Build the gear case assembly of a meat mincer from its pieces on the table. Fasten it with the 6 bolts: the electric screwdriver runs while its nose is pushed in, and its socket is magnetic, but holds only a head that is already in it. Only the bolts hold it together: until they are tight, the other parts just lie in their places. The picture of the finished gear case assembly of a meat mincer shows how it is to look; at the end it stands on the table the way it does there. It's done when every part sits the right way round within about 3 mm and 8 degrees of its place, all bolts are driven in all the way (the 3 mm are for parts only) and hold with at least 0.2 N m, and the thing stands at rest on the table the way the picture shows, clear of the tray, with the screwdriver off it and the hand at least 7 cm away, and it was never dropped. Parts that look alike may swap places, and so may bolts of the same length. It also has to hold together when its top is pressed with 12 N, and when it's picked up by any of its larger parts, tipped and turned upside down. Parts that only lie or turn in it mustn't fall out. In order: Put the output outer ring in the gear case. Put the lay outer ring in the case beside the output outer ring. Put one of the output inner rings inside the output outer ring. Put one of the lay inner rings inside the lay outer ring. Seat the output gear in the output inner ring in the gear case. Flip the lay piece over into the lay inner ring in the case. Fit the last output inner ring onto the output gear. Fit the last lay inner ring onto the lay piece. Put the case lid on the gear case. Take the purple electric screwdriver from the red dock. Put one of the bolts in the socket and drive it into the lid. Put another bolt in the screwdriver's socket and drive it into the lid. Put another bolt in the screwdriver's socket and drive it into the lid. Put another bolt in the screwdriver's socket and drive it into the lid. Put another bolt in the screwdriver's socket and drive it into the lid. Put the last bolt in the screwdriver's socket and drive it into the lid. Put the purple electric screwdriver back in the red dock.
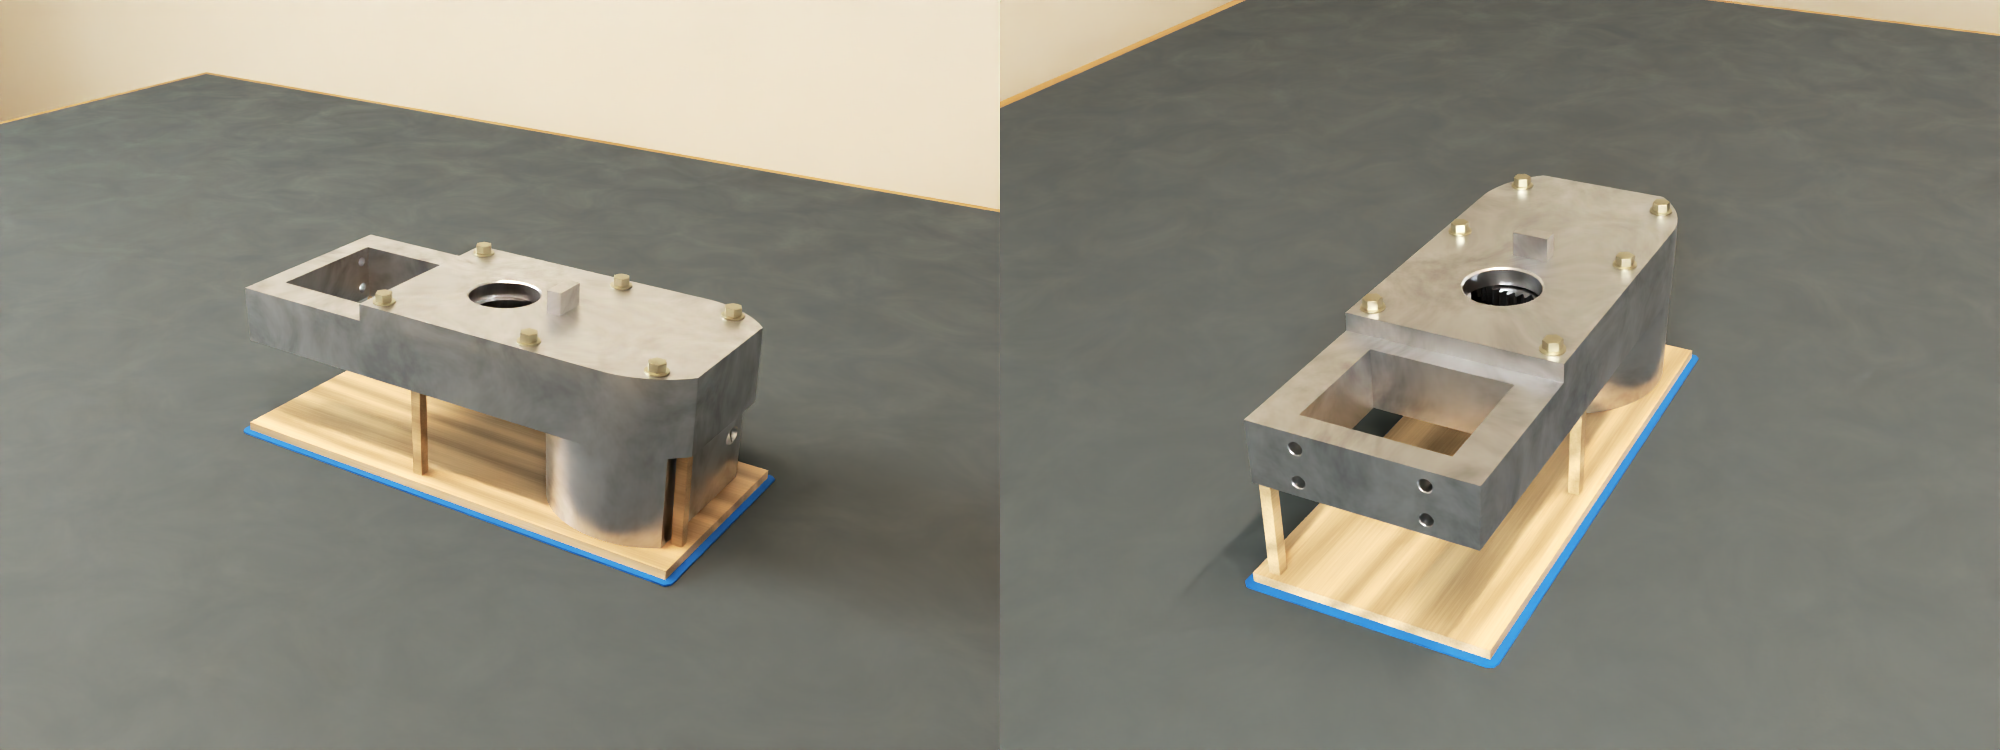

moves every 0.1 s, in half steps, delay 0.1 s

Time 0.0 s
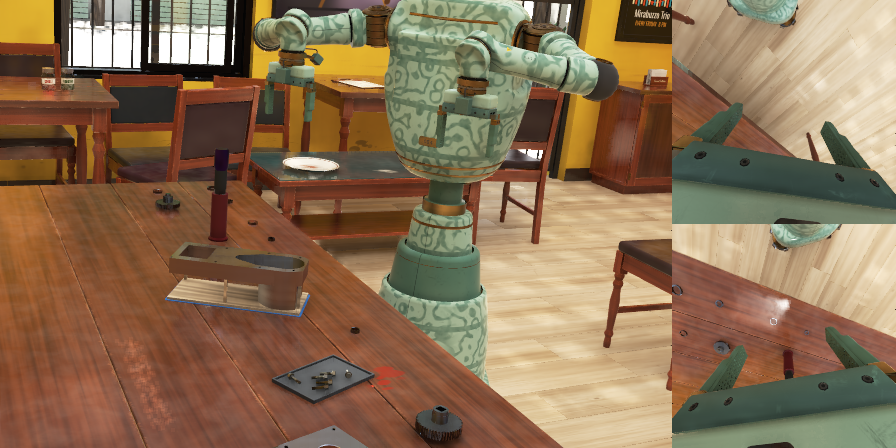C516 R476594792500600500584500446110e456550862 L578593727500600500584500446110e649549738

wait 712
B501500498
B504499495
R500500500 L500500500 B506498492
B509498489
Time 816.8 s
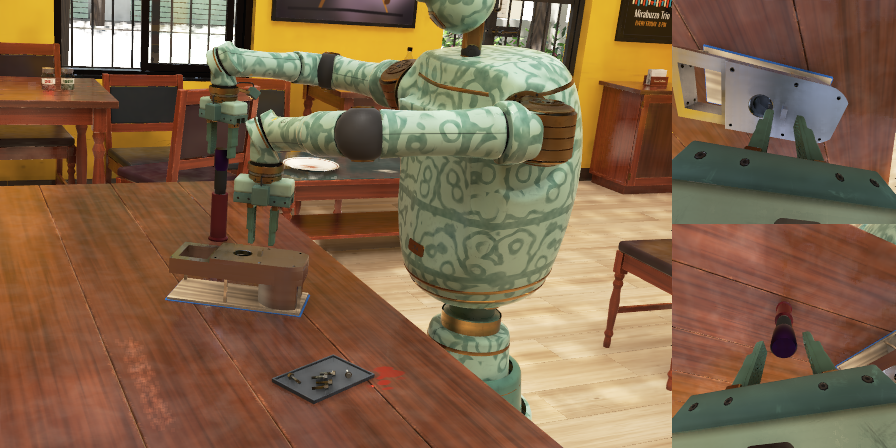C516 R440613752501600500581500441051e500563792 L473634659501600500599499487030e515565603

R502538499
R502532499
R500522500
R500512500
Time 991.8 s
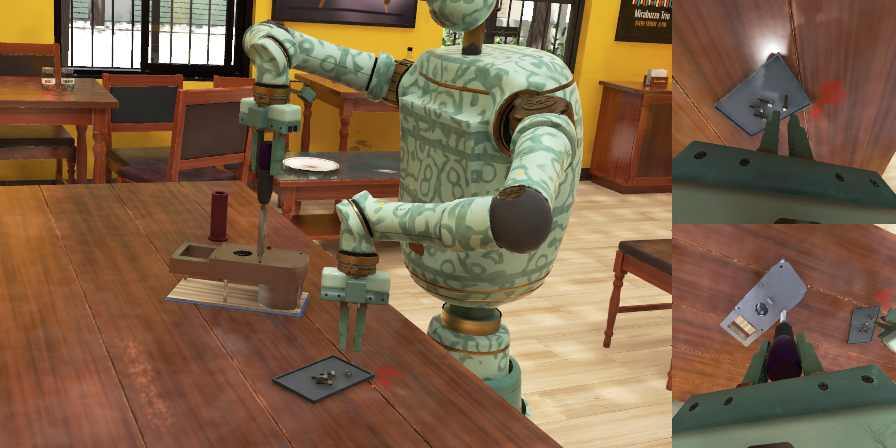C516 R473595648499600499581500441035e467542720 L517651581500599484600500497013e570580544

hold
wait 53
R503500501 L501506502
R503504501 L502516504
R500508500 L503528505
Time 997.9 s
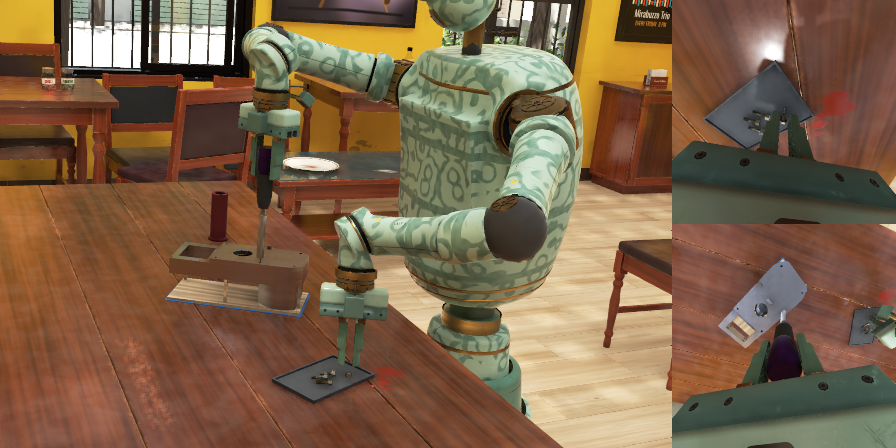C516 R473597648499600499581500441035e467543720 L517659582500599484600499497013e569584545

R501504502 L502516499
R500504500 L501510497
L499508498
R502504499
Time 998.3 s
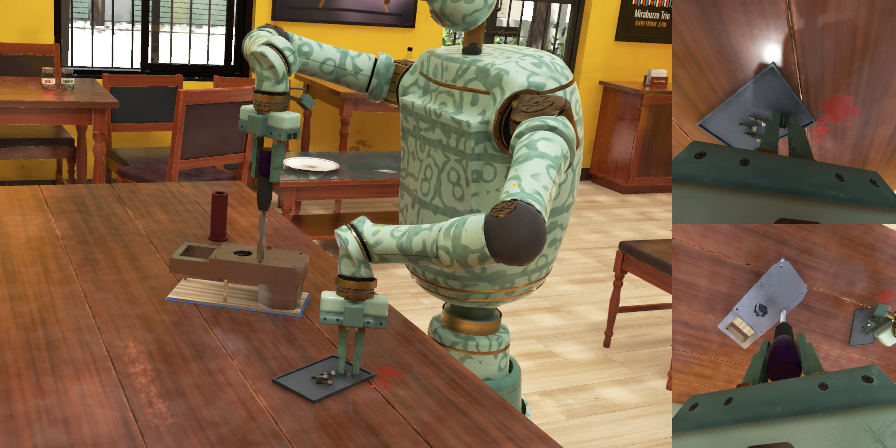C516 R473598648499600499581500441035e466544720 L517662582500599484600500497013e569585546

L500500500500498500487
R501504502
R501506502
hold
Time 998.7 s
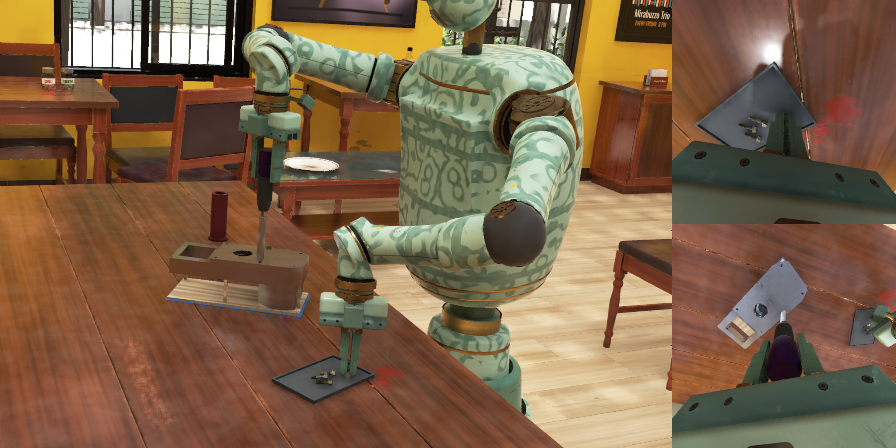C516 R473598648499600499581500441035e466544720 L517662582500599484600499498004e569586546

hold
hold
hold
hold
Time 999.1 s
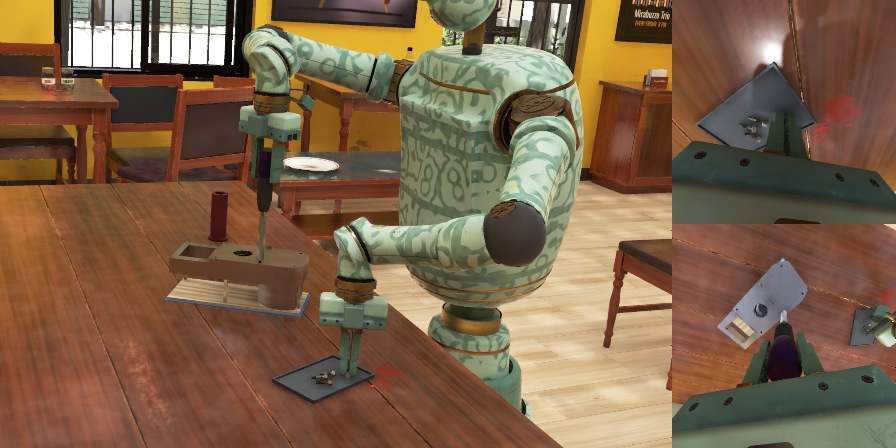C516 R473599648499600499581500441035e466544720 L517662582500599484600500498004e569586546

hold
R500506500 L500496500
L500490500
L501478502501502502500
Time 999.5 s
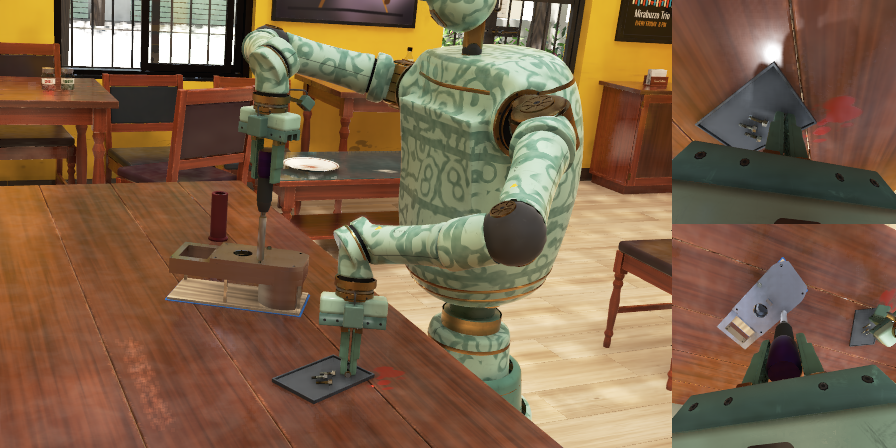C516 R473599648499600499581500441035e466544720 L517662582500599484600500498004e569586546

L502468504503506501500
R503506501 L501464511509514500500
L499464519513524500500
L496468527520536503500
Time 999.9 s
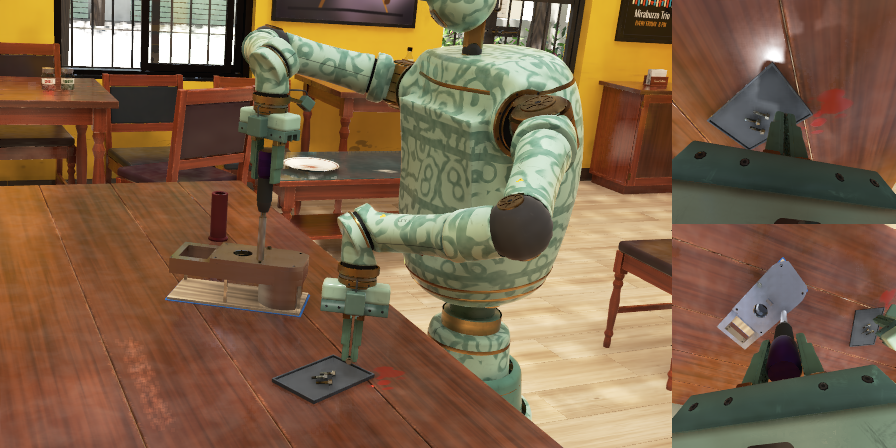C516 R473599648499600499581500441035e466544720 L517655583498599488600500491004e571583544

R500506500 L497474536523544505500
L498476538527548508500
L498478542527552513500
L498478542526552515500
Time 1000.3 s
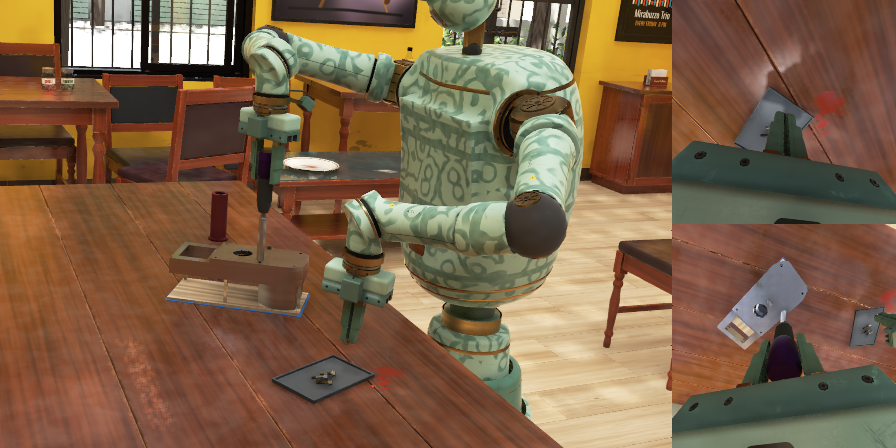C516 R473599648499600499581500442035e466545720 L517650590493600506591509460004e575581543

R503506501 L498478542526552518500
L498478542525552521500
L497478545524552523500
R500506500 L497480545523550526500
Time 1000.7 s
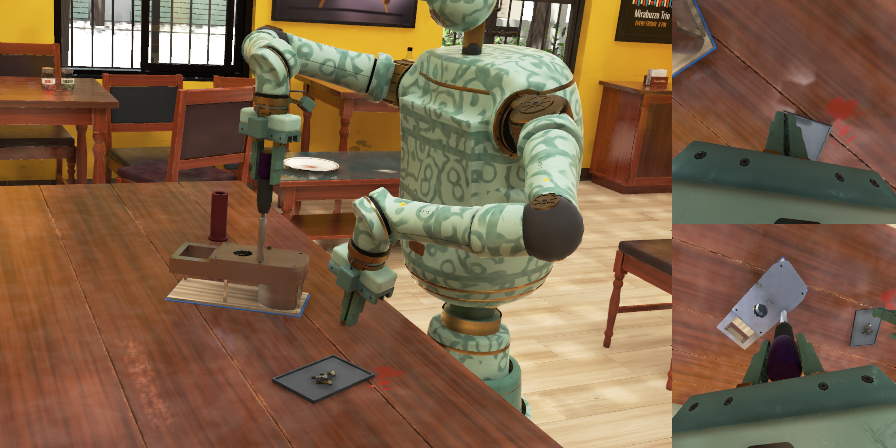C516 R473599648499600499581501441035e466545720 L516645599485595528568530433004e581581542

L497480545522548529500
R501508502 L499480544522546532500
L499480544521544534500
L497480545520542537500
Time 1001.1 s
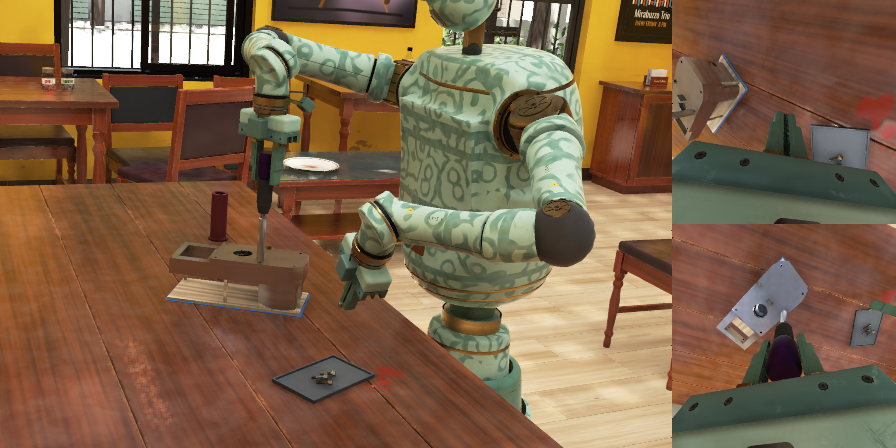C516 R473600648499600499581500442035e466545720 L515641608479585548533553422004e585583542

L497482545521542539500
L496482543520540541500
R502506499 L498482542517538543500
L499482544516536546500
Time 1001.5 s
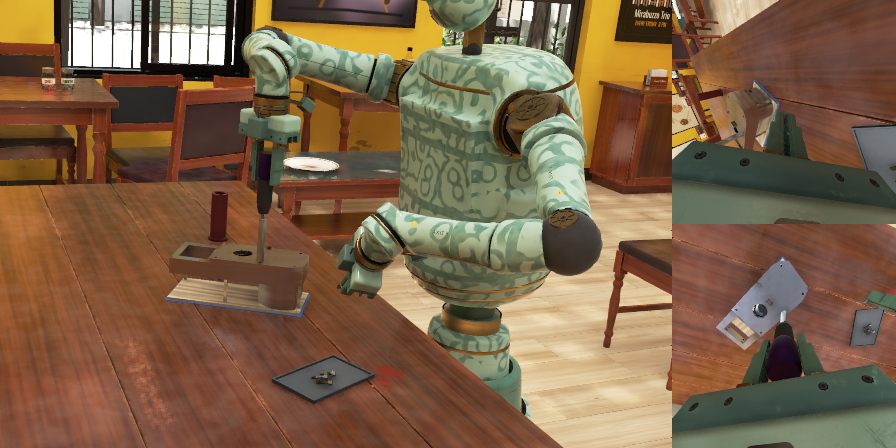C516 R473600648499600499581500441035e466545720 L514638617474570566492567426004e588586543

R500508500 L497484545517534548500
L497484545518532550500e508528511
L499484544516528550500
L499486544515526553500
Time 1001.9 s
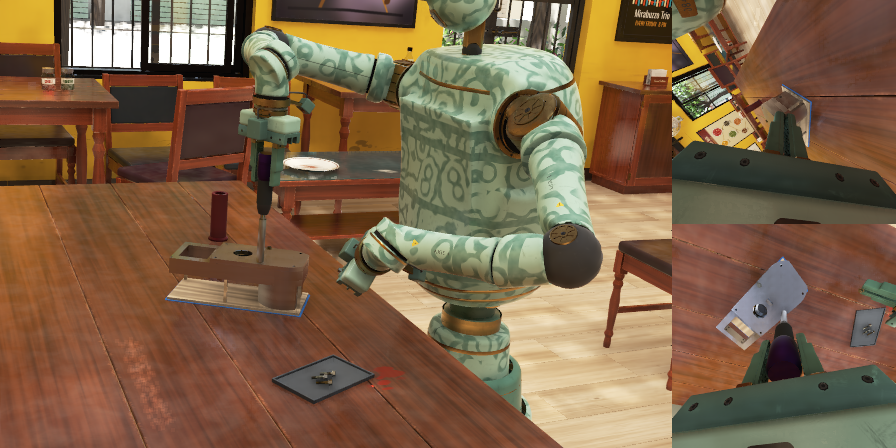C516 R473600648499600499581500441035e466545720 L514634626470551580452565441004e590592545

L499488544515522553500
L498490542514520556500
R501508502 L500492541514516556500
L500494541514514559500
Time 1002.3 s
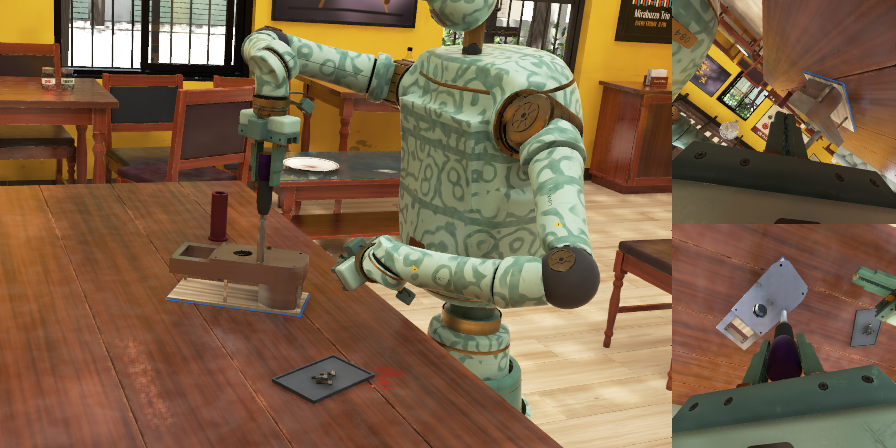C516 R473600648499600499581500441035e466545720 L513632635468530590422545457004e592602550

L500496541514512559500
L499498539513508554500
L498498535512504548500
L500500525508502536500
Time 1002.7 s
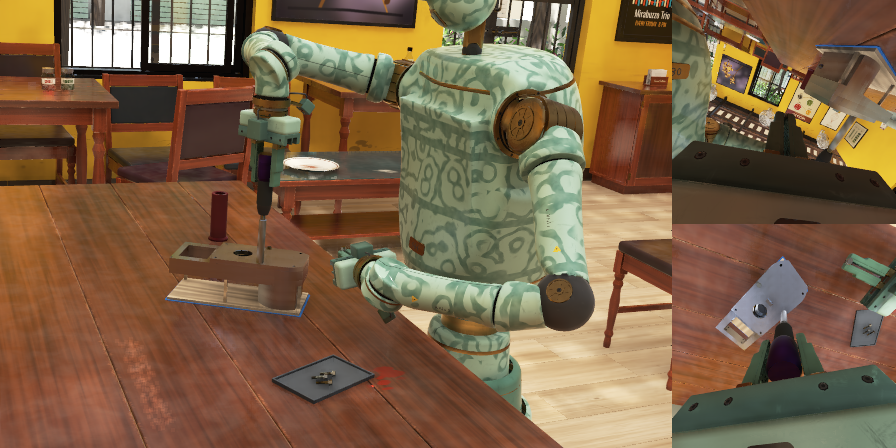C516 R473600648499600499581500442035e466545720 L513631644467508594407514466004e596615561

R500508500 L501500515504500525500
L500500509503500514500
hold
hold
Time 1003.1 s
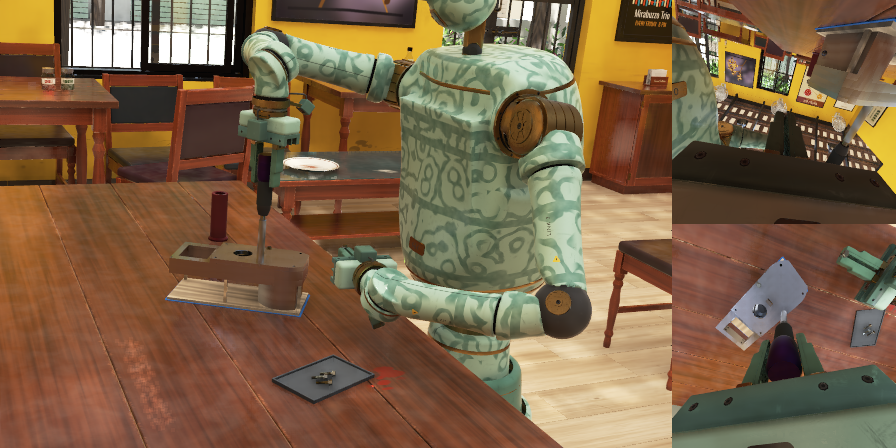C516 R473601648499600499581500442035e466546720 L513631647467499594406500467004e598622569

hold
hold
hold
hold
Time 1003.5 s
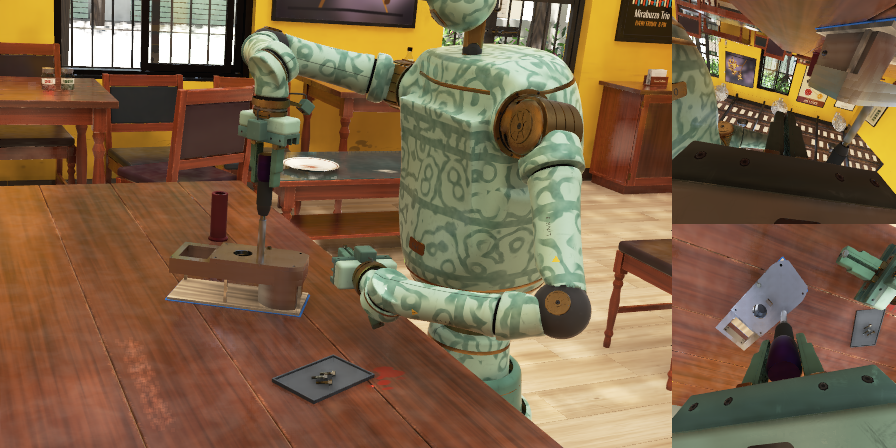C516 R473601648499600499581500441035e466545720 L513632647467499594406500467004e598622569

hold
hold
hold
hold
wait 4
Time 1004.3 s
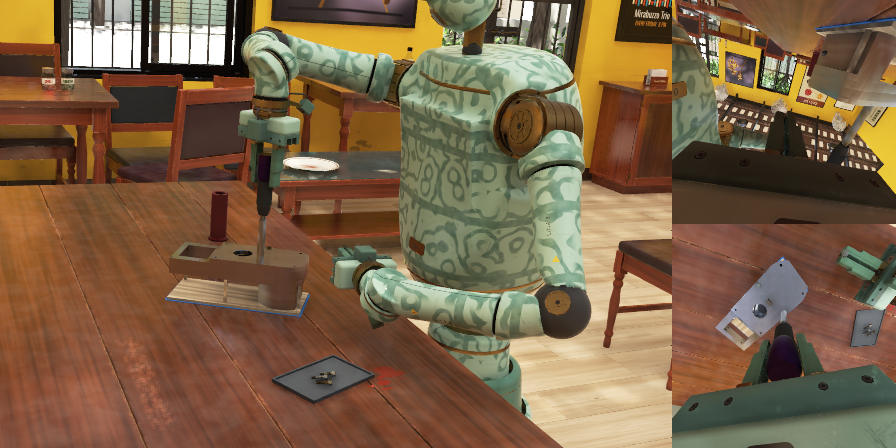C516 R473601648499600499581500441035e466545720 L513632647467499594406500467004e598622569

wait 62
R501504502
R501502502
R501498502
R501490502
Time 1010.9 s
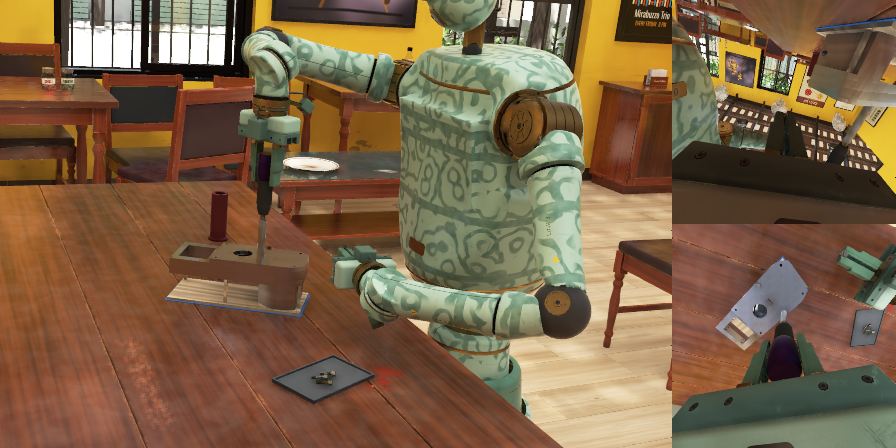C516 R473600648499600499581500441035e466545720 L513632647467499594406500467004e598622569

R501482502
R503470501
R507462501
R513458500
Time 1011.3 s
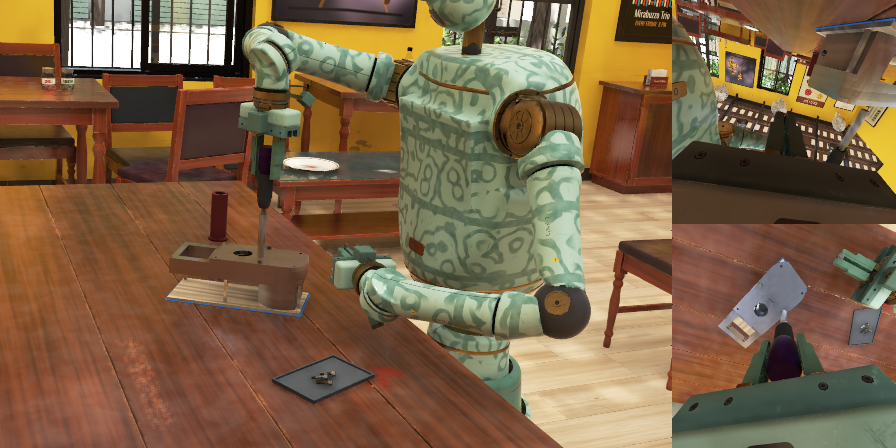C516 R473596648499600499581500442035e467543720 L513631647467499594406500467004e598622569

R526454497
R546452496
R564454493e514464483
R579458491
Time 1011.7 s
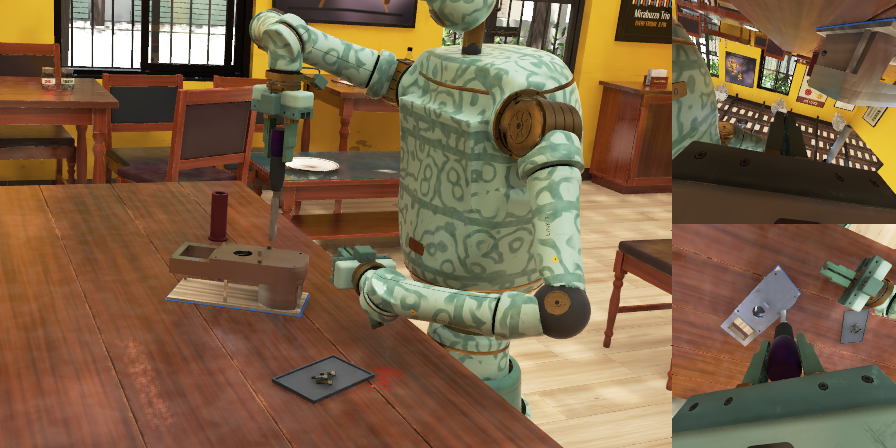C516 R480587647499600499581500441035e469536720 L513632647467499594406500467004e598622569

R588466491
R595474491
R594484492
R581492490499502498500
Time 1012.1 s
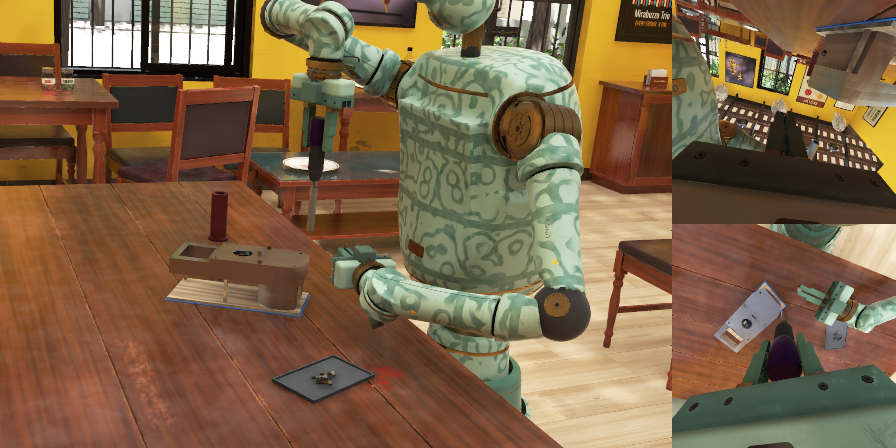C516 R499581645499600499581501441035e473527714 L513631647467499594406500467004e597623568

R562498493
R543502495
R526502497
hold
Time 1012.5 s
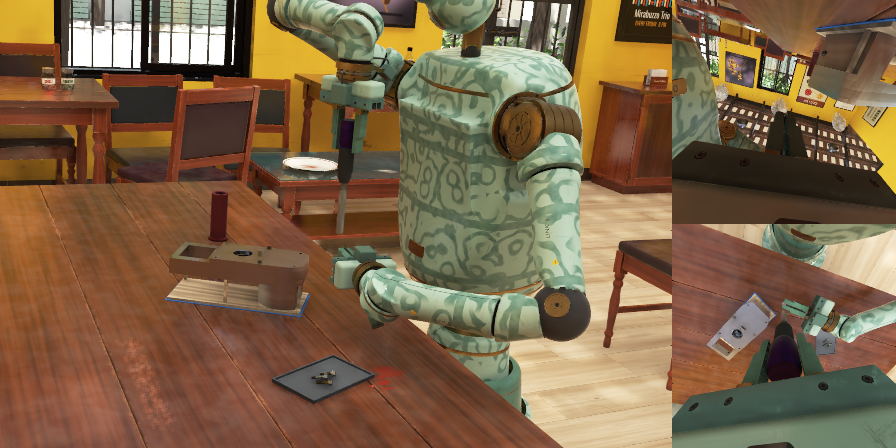C516 R511581644499600499581500441035e476523709 L513632647467499594406500467004e597623568

R503498501
hold
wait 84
R501500506497500499500
R500504516492500498500e482518526
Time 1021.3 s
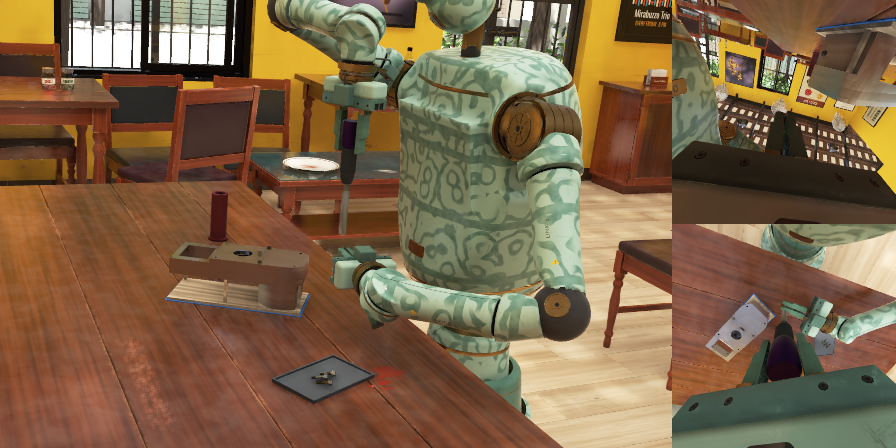C516 R511581644500600499581499441035e477523708 L513632647467499594406500467004e597623568

R498508530486500496500
R496514543480500493500
R498518547480500493500
R497516540483500493500
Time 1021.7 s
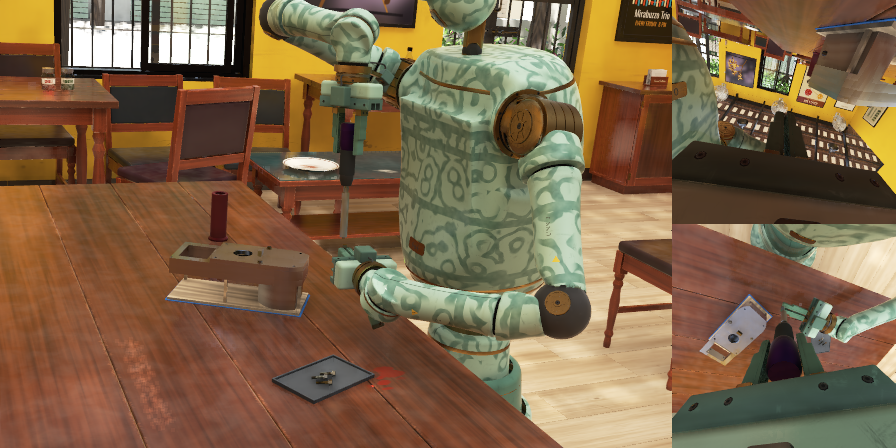C516 R511584651504599487580489441035e472528717 L513632647467499594406500467004e598622569

R497512529487498493500
R498508517491500496500
R499506510495500498500
R500504504
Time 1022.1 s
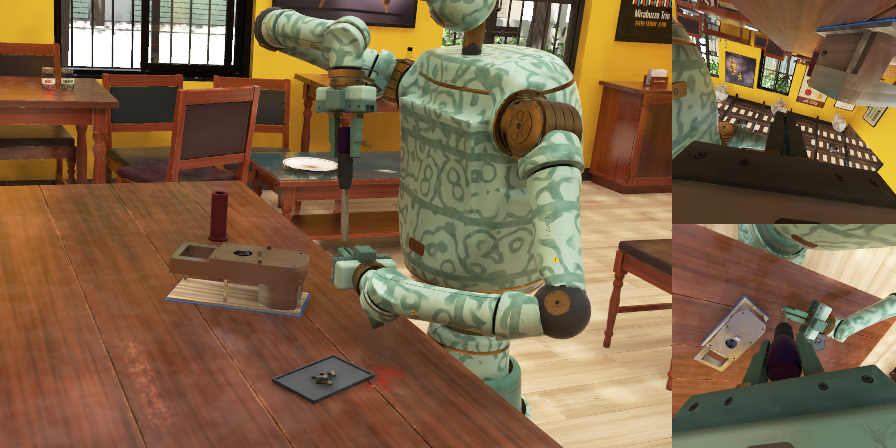C516 R510587656507597478580481443035e468535729 L513632647467499594406500467004e598622569

R503504501
R502504499
R502504499
hold
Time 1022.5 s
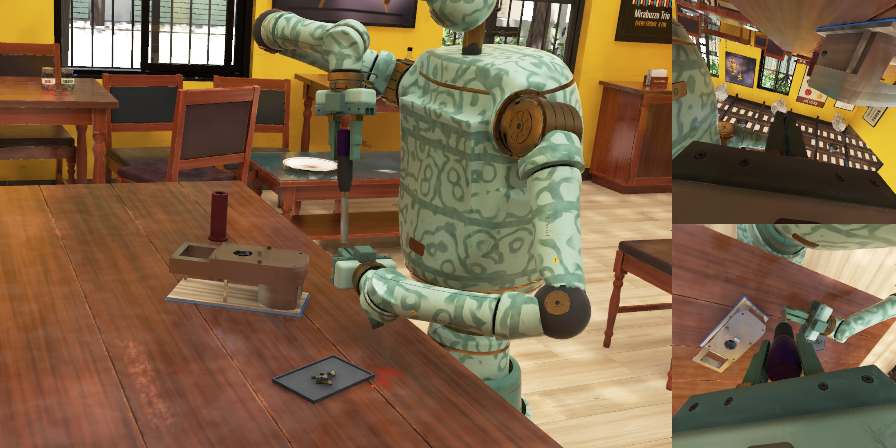C516 R510588656507597478580481443035e468537730 L513632647467499594406500467004e598622569

R501498502
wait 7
R501500502
hold
R501500502
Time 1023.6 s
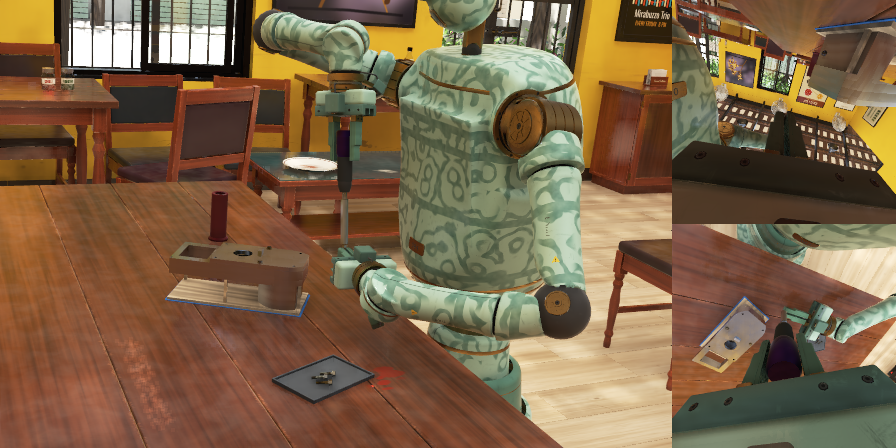C516 R510588656507597478580481443035e468537730 L513632647467499594406500467004e598622569

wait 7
R502498499
R501500497
R502502495
R503502494498494501500
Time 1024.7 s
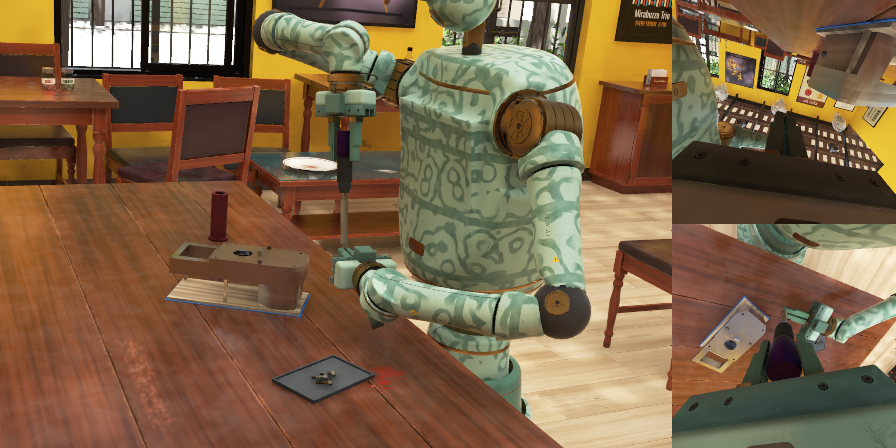C516 R510588656507597478580481443035e468537730 L513632647467499594406500467004e598622569

R503500494499486503500 L501496502
R502500492501476506500
R503500489502468508500
R504498486503460510500
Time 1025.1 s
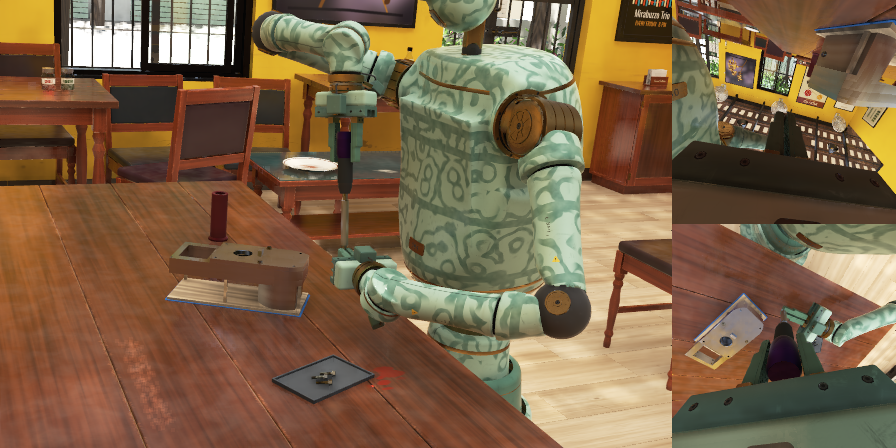C516 R510588655507597479586483451035e468537728 L513632647467500594406500467004e598622569

R508498485504456512500
R507498483506454511500e499510457
R507498483506452511500
R505496484505450509500
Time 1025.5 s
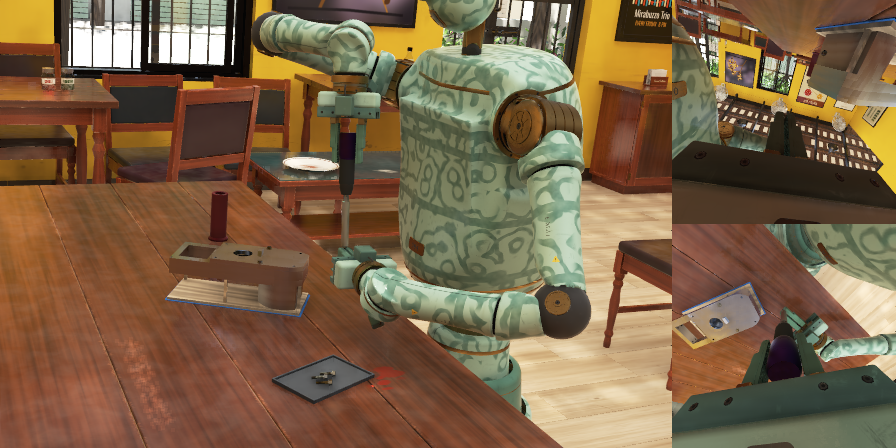C516 R511588652505599486597492479035e468538720 L513631647467499594406500467004e598622569

R506494485505450509500
R507496487507448508500
R506496485507448508500
R506496485507448505500
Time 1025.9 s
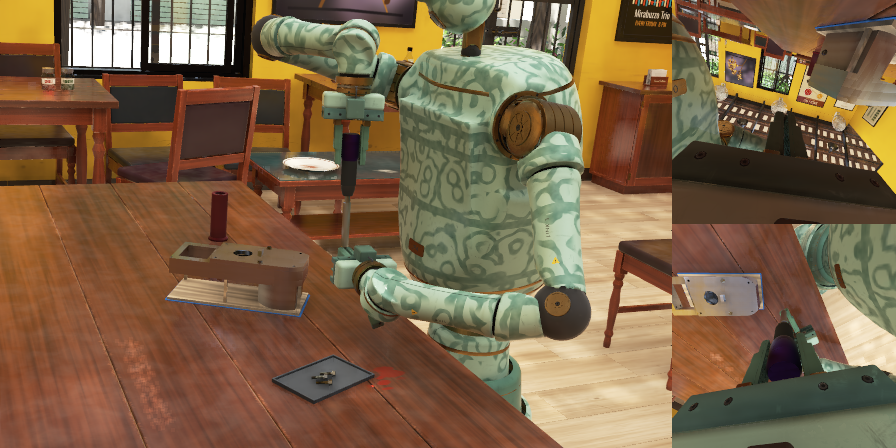C516 R512588649503600493599498516035e469539711 L513631647467499594406500467004e598622568

R505496488507448505500e504516466
R503496494502448504500
R501496497498448501500
R500498500498450501500
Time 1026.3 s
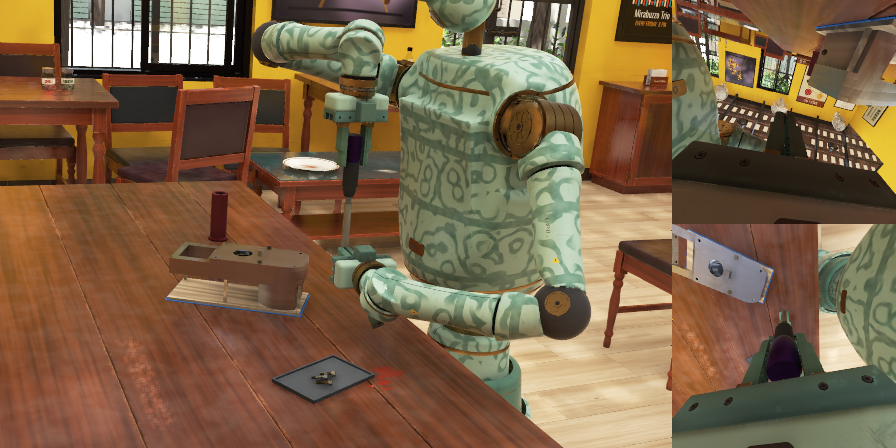C516 R513588646501600500586499551035e470542705 L513631647467499594406500467004e598622569

R500498500498452501500
R503498501498456501500
R501498502498460501500
R501498502498474501500e499518494
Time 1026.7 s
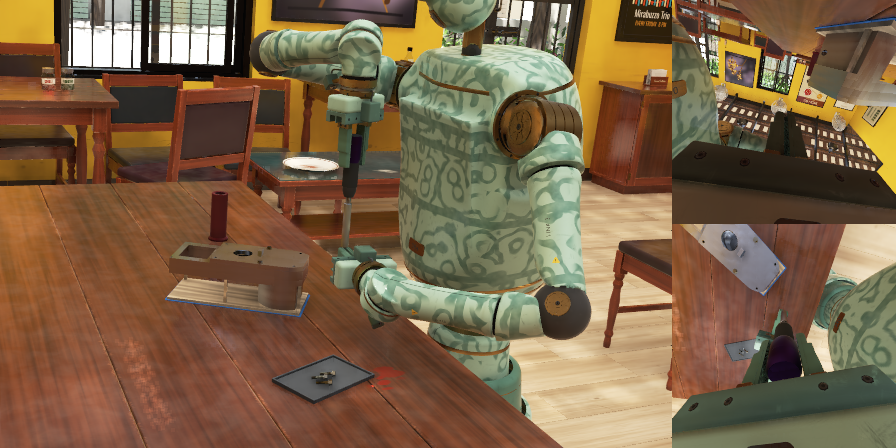C516 R513588647501600500563499578035e469546703 L513631647467499594406500467004e598622569

hold
hold
hold
hold
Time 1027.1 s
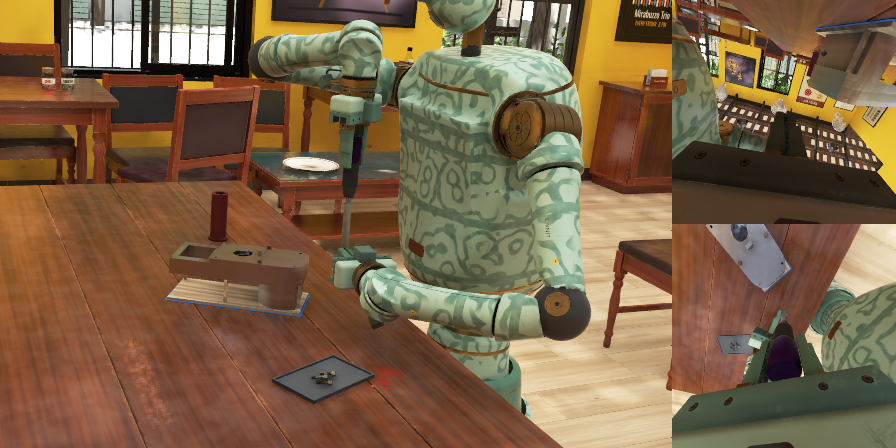C516 R513588647501600500553500585035e469549703 L513632647467499594406500467004e598622568

R500498500
hold
hold
hold
hold
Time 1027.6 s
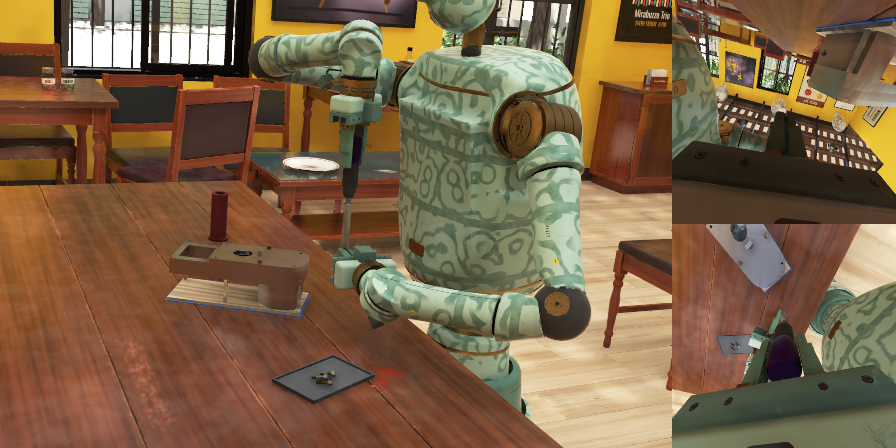C516 R513588647501600500553500584035e469549703 L513631647467499594406500467004e598622568

hold
hold
hold
hold
